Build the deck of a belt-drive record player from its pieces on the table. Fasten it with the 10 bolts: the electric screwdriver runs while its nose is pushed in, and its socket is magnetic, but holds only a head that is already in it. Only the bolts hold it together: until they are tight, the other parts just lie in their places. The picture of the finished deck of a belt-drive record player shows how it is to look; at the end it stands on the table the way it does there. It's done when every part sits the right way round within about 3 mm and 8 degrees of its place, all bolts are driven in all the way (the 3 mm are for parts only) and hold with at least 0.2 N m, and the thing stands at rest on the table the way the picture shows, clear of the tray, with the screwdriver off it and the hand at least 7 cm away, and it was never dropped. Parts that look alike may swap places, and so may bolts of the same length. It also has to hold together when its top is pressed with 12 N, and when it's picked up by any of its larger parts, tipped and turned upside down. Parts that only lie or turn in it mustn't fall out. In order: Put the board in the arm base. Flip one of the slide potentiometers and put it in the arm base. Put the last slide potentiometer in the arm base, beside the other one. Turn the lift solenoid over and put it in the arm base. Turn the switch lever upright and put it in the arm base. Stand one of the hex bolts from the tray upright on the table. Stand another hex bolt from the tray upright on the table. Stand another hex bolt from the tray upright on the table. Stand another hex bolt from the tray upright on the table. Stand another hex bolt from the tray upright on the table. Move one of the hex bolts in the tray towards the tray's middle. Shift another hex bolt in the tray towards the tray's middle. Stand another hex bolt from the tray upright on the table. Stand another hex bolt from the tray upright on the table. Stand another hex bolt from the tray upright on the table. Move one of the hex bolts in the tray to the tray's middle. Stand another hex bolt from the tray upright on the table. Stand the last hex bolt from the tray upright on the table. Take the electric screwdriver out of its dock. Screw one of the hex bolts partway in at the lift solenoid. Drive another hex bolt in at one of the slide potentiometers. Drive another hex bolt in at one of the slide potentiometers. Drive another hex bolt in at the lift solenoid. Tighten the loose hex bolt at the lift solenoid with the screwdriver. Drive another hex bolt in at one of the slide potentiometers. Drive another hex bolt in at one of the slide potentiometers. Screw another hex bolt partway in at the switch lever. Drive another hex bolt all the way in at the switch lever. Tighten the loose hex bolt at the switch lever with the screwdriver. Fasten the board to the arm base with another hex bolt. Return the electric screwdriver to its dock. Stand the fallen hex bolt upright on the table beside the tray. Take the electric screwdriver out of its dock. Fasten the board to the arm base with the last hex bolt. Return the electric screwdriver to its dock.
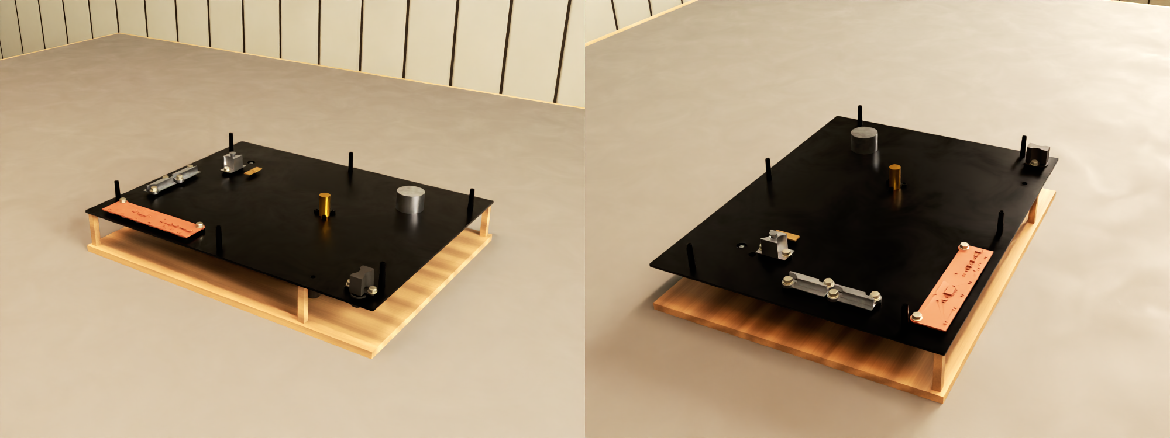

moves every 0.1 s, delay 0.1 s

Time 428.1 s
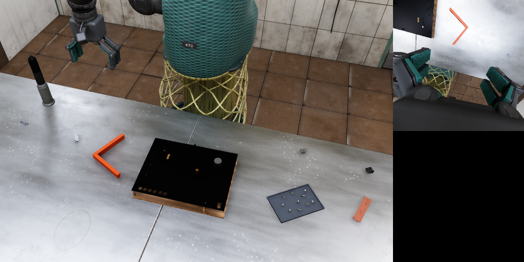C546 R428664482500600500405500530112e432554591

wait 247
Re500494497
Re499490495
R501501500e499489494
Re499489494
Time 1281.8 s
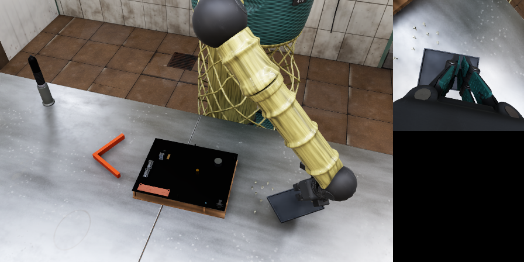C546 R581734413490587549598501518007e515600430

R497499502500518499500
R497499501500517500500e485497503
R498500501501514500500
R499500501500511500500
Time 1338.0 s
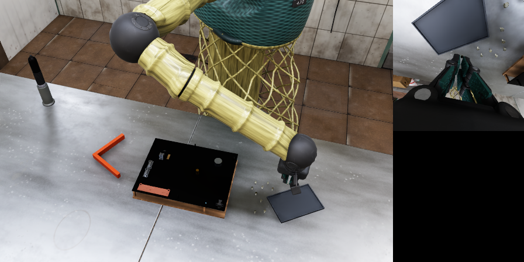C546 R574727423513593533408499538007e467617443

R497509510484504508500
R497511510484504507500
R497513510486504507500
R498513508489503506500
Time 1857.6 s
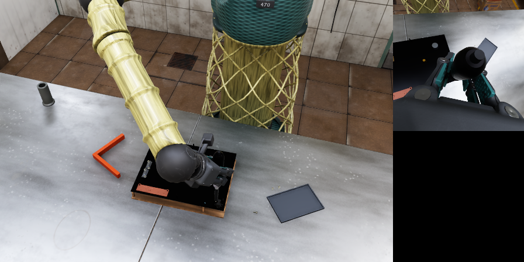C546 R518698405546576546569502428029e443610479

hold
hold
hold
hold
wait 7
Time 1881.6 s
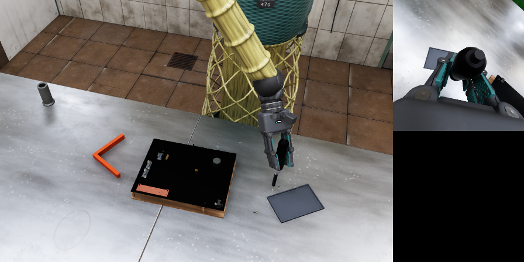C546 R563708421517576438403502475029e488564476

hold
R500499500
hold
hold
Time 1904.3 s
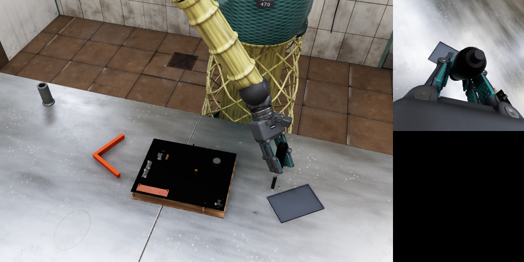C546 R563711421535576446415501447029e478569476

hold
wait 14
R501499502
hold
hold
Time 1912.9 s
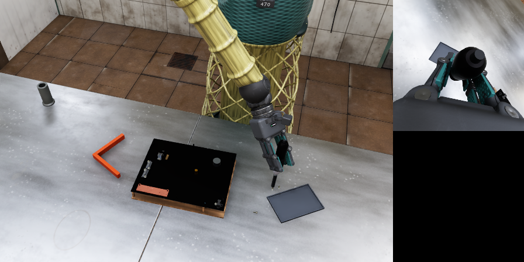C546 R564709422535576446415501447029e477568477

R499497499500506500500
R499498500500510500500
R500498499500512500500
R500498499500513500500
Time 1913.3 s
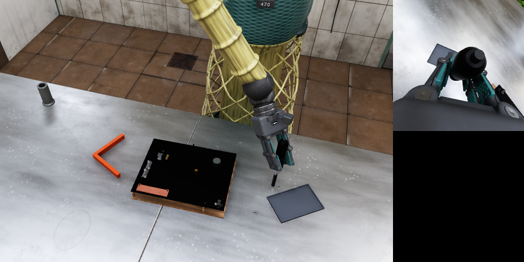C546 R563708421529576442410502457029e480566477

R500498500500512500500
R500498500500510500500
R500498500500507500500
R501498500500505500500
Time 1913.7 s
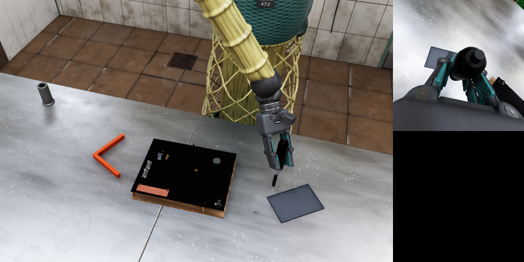C546 R563708421520576438404502472029e486564476

hold
hold
hold
hold
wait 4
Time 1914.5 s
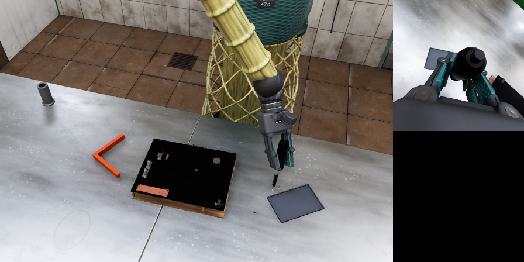C546 R563708421518576438403502475029e488564476

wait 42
R499502501
R499505502
R499506501
R500505501
R500504501
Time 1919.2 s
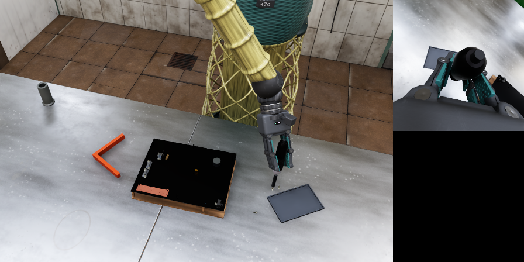C546 R563709421518576438403502475029e488565475

R500503501
hold
R500501500
hold
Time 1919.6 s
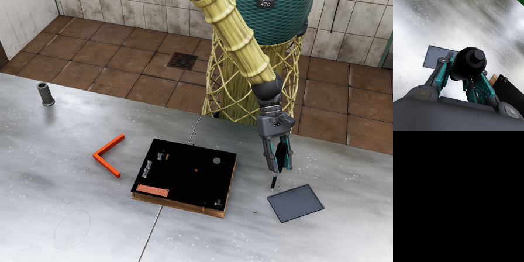C546 R563711421518576438403502475029e488567475

hold
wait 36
R500498501
hold
hold
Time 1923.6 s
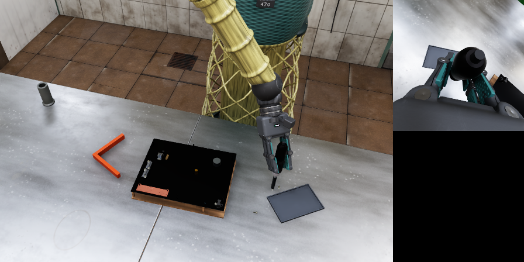C546 R563711421518576438403502475029e488567474

hold
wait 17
R501500500
hold
hold
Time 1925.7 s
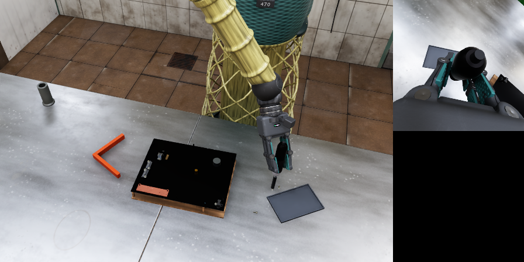C546 R563711421518576438403502475029e488567474

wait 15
R500500501
hold
R499500500
hold
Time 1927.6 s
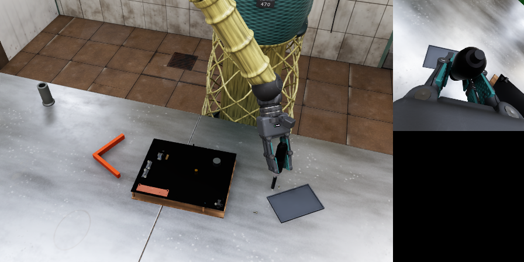C546 R563712421518576438403502475029e488568474

hold
hold
hold
hold
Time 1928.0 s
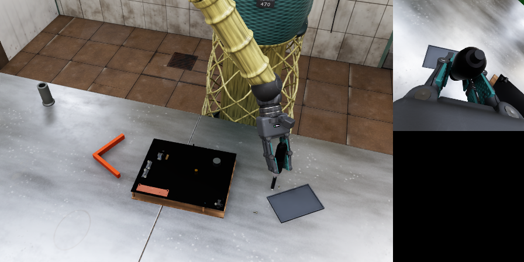C546 R563712421518576438403502475029e488568474

hold
hold
hold
hold
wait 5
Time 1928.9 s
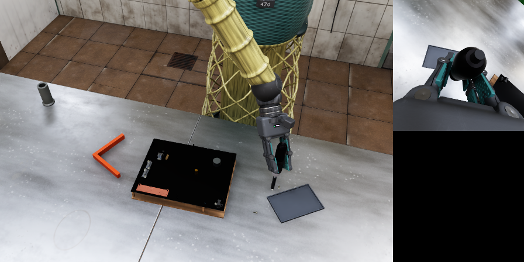C546 R563712421518576438403502475029e488568474

hold
R501500501
hold
hold
hold
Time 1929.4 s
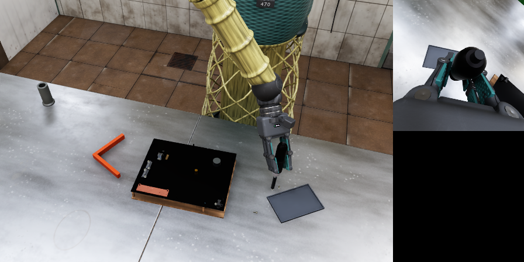C546 R563712421518576438403502475029e488568474

hold
hold
hold
hold
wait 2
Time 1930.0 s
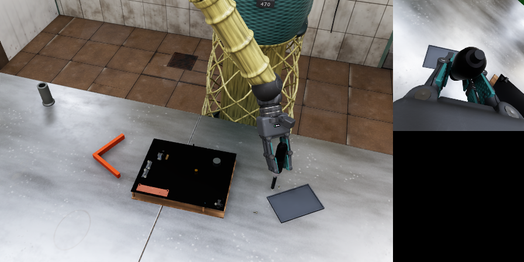C546 R563712421518576438403502475029e488568474

hold
hold
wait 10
R500500500
R500499500
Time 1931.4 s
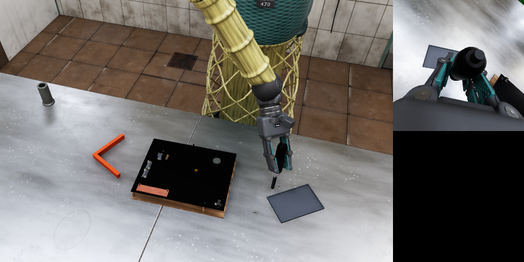C546 R563712421518576438403502475029e488568474

R500497501
R501494501
R501491500
R500491500
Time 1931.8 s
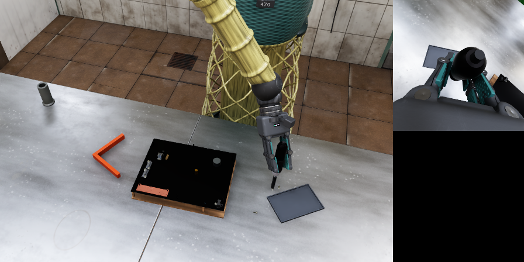C546 R563711421518576438403502475029e488567475

R500495500500497500500
R500498500500494500500e490501502
R500498500500491500500
R501497500500488500500
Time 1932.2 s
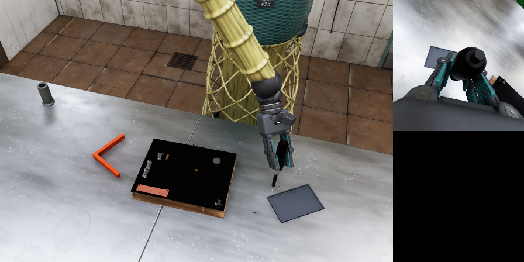C546 R563709421520576439404502471029e486565476

R501497501500487500500
R501497500500488500500
R501497500500490500500
R501498500500493500500
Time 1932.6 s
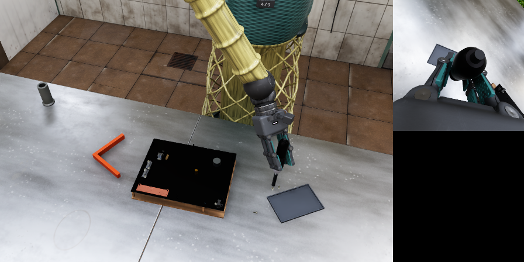C546 R563708421531576443411502455029e481565477

R501498500500495500500
R501498500500496500500
hold
R500499500
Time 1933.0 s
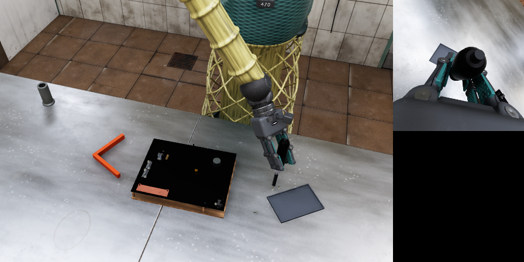C546 R564707421535576446415502447029e478565478

hold
hold
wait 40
R500501501
R499504502
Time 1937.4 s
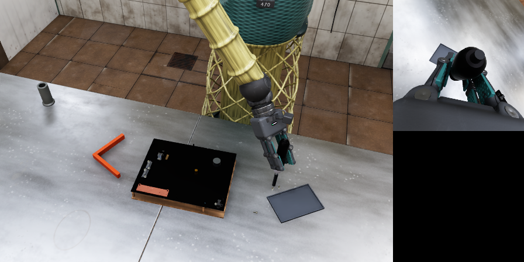C546 R564707421536576446415502447029e478565478

R499506502
R499506501
R500504501
R500503501
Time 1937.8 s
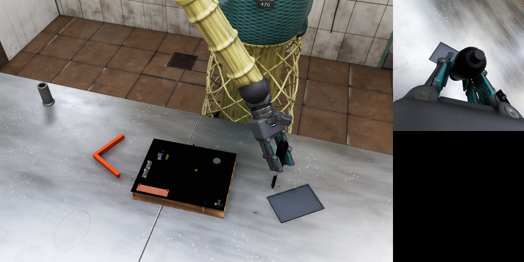C546 R563710422536576446415502447029e478568477

R500502501
R500501500
hold
hold
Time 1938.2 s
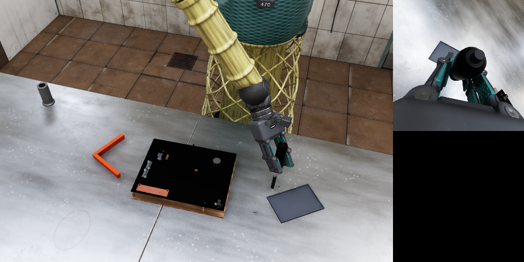C546 R563711422536576446415502447029e477569476

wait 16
R500500500
hold
hold
hold
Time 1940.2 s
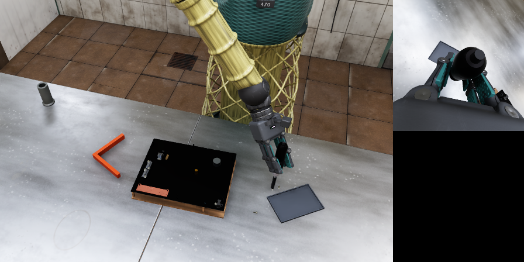C546 R563712421536576446415502447029e477569476

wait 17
R501498500
hold
hold
hold
hold
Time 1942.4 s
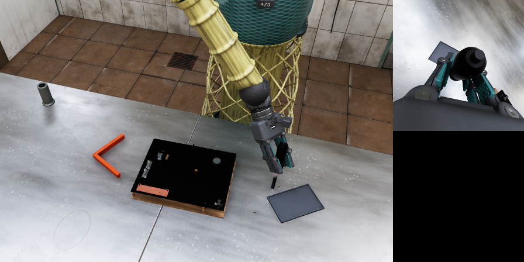C546 R564711421536576446415502447029e478569476

hold
R500499501
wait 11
R500500500
R500501501
R500501501
hold
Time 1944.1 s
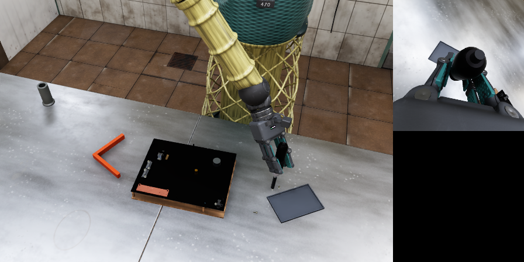C546 R563712421536576446415502447029e478569476

hold
hold
hold
hold
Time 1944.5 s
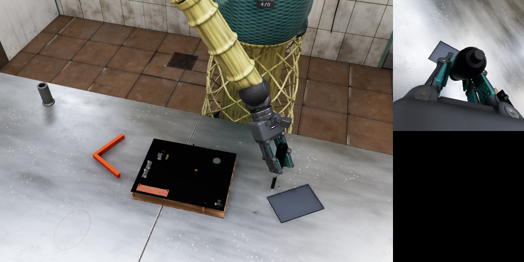C546 R563712422536576446415502447029e477569476

hold
hold
hold
hold
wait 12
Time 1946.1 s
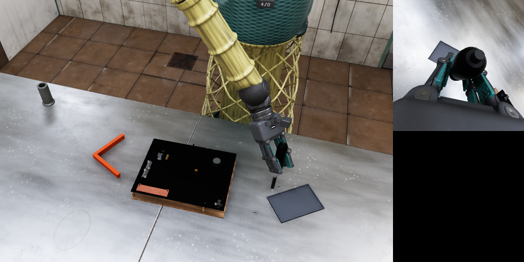C546 R563712422536576446415502447029e477569476

R500499500
R501497500
R501494500
R500491501
R499491501500501500500
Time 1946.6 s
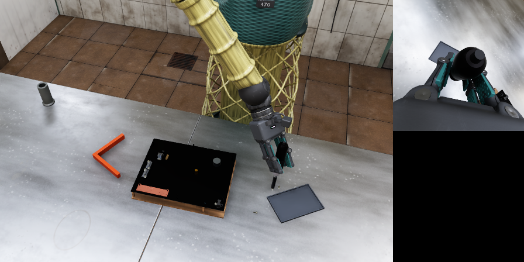C546 R564711421536576446415502447029e478568477

R499494501500504500500e500497502
R498498501500507500500
R496499502500510500500
R496498503499512500500
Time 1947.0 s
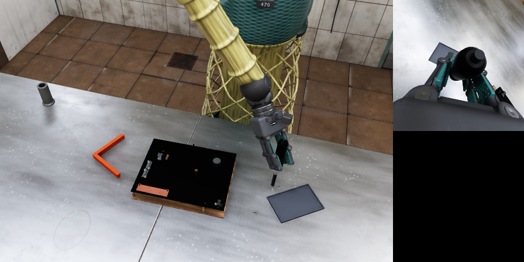C546 R563709422533577445413502451029e478567477

R496498504499513500500
R496498504500512500500
R497498503500509500500
R498498502500507500500
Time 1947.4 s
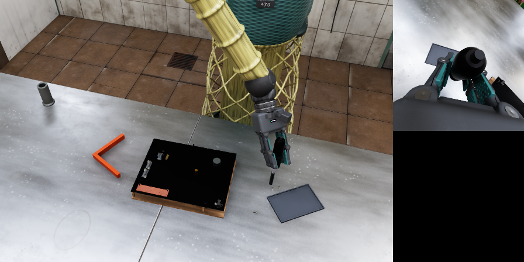C546 R561708423523576439405502468029e482565477

R498498501500505500500
R499499501500503500500
hold
hold
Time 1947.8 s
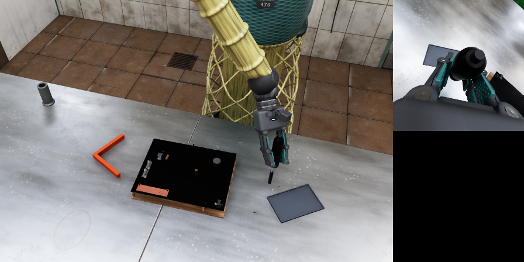C546 R560708424518576438403502475029e484565477

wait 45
R500501500
R499504500
R499505500
R500505500
